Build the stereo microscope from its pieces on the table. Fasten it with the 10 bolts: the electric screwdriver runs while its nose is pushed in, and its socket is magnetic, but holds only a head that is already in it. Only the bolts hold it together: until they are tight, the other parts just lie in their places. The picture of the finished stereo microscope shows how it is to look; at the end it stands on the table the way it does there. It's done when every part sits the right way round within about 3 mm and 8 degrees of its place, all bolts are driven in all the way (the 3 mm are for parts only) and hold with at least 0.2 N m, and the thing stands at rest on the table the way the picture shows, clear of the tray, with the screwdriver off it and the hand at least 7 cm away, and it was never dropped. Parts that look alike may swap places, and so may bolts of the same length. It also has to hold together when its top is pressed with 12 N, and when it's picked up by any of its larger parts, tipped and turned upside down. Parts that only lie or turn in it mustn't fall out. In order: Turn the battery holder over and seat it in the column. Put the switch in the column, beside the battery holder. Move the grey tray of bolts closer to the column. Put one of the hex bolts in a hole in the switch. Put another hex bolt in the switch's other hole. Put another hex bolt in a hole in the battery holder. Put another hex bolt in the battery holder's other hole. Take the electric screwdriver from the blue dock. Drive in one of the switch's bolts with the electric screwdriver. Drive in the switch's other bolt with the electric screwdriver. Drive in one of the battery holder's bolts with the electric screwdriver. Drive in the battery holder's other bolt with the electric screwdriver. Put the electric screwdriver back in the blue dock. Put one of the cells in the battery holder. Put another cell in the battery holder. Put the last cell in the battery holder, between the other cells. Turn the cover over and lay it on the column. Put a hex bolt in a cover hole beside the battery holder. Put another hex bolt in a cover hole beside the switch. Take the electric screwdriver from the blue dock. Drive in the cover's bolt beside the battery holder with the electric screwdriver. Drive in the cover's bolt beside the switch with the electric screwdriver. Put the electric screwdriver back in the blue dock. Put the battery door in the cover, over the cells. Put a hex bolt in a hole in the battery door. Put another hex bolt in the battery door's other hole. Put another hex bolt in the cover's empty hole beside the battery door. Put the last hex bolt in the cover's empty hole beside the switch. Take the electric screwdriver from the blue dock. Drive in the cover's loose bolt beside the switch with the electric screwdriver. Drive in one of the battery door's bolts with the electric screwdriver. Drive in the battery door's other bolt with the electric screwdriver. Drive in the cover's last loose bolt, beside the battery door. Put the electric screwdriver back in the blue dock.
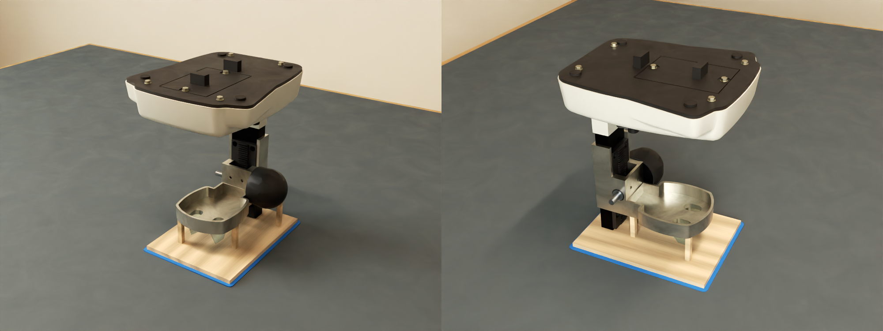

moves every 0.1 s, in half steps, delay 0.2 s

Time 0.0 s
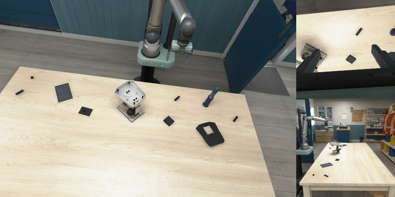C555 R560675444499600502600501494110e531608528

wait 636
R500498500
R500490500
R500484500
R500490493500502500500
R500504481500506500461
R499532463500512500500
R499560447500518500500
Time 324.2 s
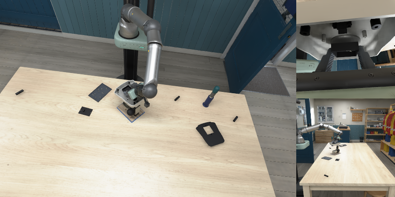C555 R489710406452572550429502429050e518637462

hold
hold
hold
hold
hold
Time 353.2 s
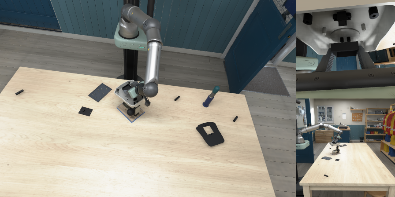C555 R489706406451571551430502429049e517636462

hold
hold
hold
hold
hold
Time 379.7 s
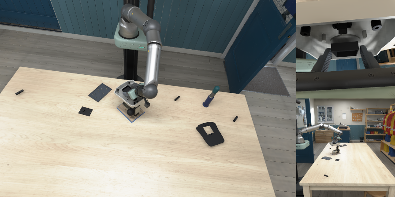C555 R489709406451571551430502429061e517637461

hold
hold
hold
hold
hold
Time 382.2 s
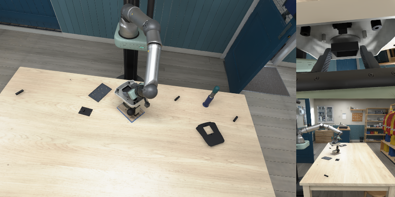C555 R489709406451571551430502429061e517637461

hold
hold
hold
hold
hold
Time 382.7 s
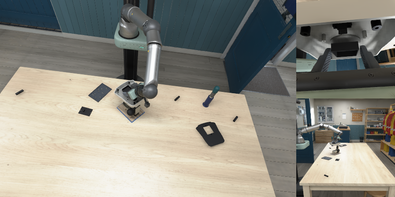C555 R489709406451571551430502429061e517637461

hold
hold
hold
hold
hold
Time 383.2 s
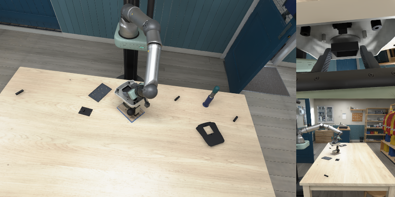C555 R489709406451571551430502429061e517637461

hold
hold
hold
hold
hold
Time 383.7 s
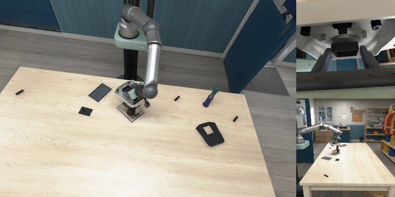C555 R489709406451571551430502429061e517637461

hold
hold
hold
hold
hold
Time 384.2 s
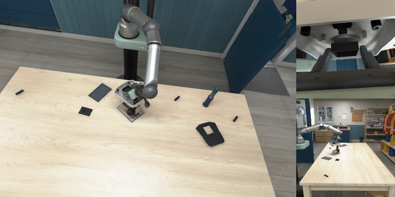C555 R489709406451571551430502429061e517637461

R500498500
R500492500
R500482500
R497470502498502501500
R492458502494504501500
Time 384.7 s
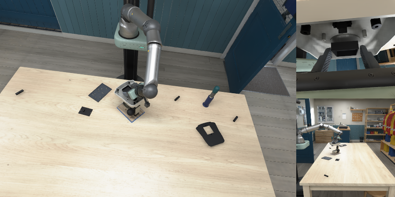C555 R489708406451571550430502429061e517636462

R479448508488508500500
R459444517483512499467
R436454526478516499500
R419474532477518500500
R409496535477520500500
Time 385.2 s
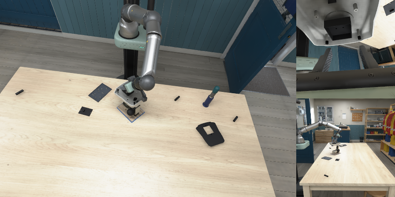C555 R484697408454575547426496433043e516625466

R406514537478520499500
R409526538478520499500
R410532537478520499500
R412536536480520498500
R414540535479520496500
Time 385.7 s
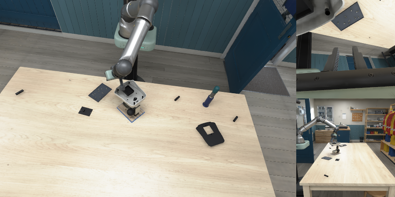C555 R459697418463585538415484451028e509609472

R416544534479520496500
R414544535482520497500
R413546533481520495500
R414546532481522495500
R417546533481522495500
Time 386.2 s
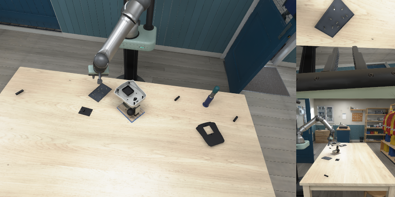C555 R435708428472592527406480472028e498606471

R417550533483522494500
R418552535483522494500e412508492
R418554535483522491500
R418554535483522491500
R417554533483524491500
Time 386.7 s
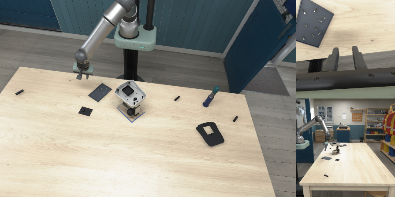C555 R409724438483597515401483498028e472608468

R421552531483524491500
R423554532486522492500
R427554530488522491500
R429556529487522489500
R442548523488518491500
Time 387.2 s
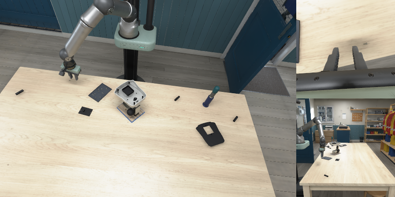C555 R389737446492600505402492520028e450614469

R463536515492512495500
R482520506496506498500
hold
hold
hold
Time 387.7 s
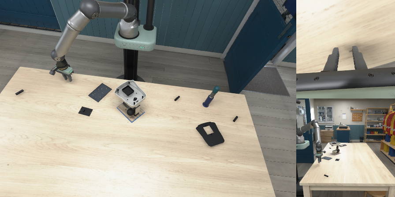C555 R376748451499600497406501534028e433623472

hold
hold
hold
hold
hold
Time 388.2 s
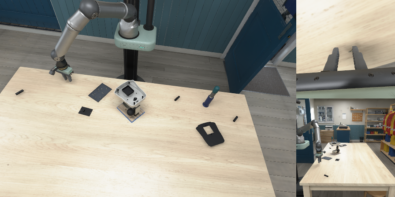C555 R376748451499600497406501534028e433623472

hold
hold
hold
hold
hold
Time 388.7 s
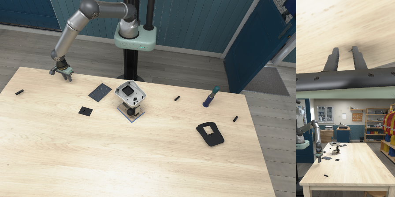C555 R376748451499600497406501534028e433623472

hold
hold
hold
hold
hold
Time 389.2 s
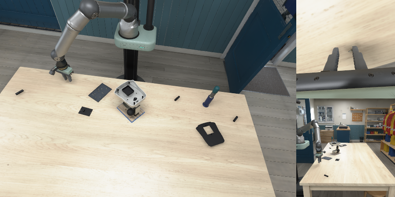C555 R376748451499600497406501534028e433623472

hold
hold
hold
hold
hold
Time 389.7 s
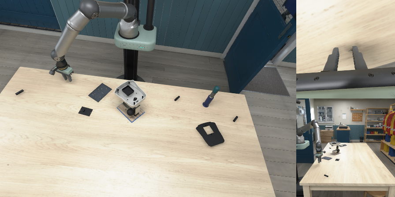C555 R376748451499600497406501534028e433623472

hold
hold
hold
hold
hold
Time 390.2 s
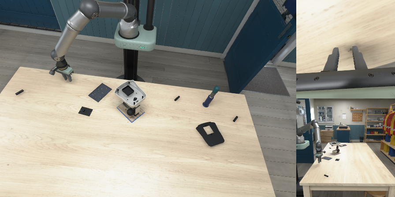C555 R376748451499600497406501534028e433623472

hold
hold
hold
hold
hold
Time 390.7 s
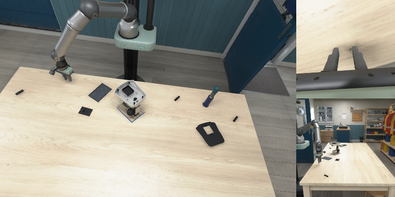C555 R376748451499600497406501534028e433623472

hold
hold
hold
hold
hold
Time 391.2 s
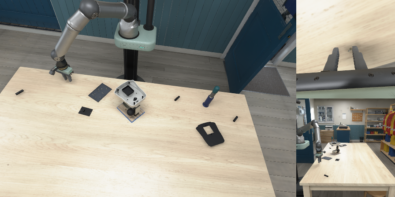C555 R376748451499600497406501534028e433623472

hold
hold
hold
hold
hold
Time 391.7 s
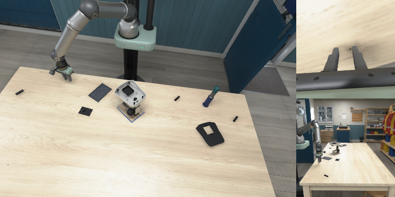C555 R376748451499600497406501534028e433623472

hold
hold
hold
hold
hold
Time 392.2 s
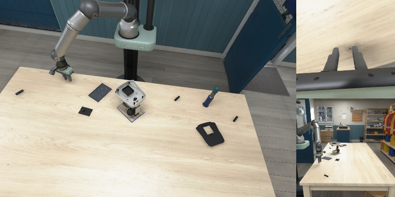C555 R376748451499600497406501534028e433623472

R498502501500502500505
R498504501500506500500
R497510502500516500500
R496518505500532500497
R496524505500540500500
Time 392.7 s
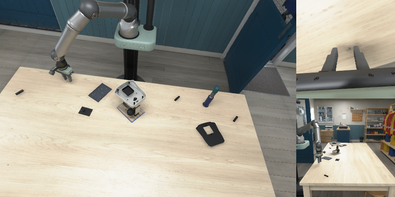C555 R375749451499600497407501536033e433623472

R495522503500536500500
R497522502500524500500
R500518500
R500514500
R500510500
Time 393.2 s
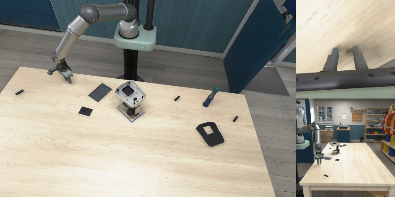C555 R374755452499600497421501562030e432629470

hold
hold
R500500500500502500494
hold
hold
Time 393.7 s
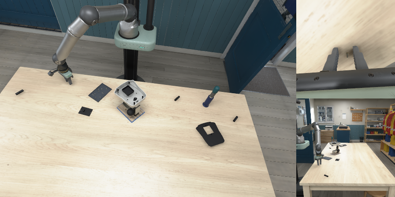C555 R374757452498600497422501562030e432630469

hold
R500500500500500500495
hold
R500500500500500500496
hold
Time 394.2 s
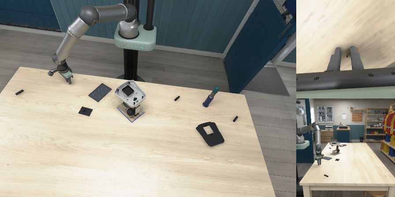C555 R374757452498600497422501563019e432630469

R500500500500500500497
hold
hold
hold
hold
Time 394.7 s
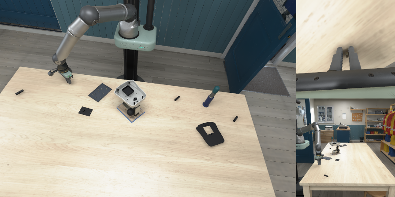C555 R374757452498600497422501563012e432630469

R500502500
R500504500500500500503
R500506500
hold
hold
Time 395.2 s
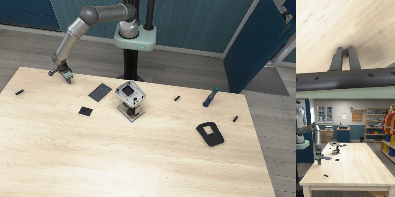C555 R374757452498600497422501563012e432631469

R500506500500500500503
R500506500500500500503
R502506499500500500496
hold
hold
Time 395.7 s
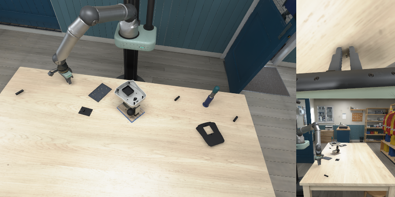C555 R374757452498600497422501563015e432631469

hold
hold
hold
hold
hold
